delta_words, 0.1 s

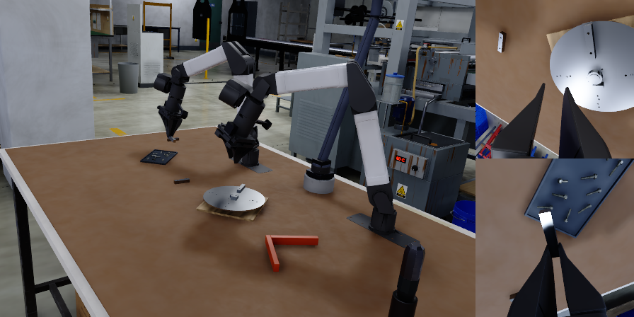R -235 461 1643, -26 97 -3, -80 -23 -55, 10. L 16 401 1226, -40 91 12, 62 37 -69, 24. Camera 531, 2 31 95, 100 -6 0

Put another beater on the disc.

R left 17 up 9 near 40 tipnear 1 ccw 7 tipleft 5 close 10 L left 7 up 21 near 6 tipnear 2 cw 9 tipleft 11 open 2
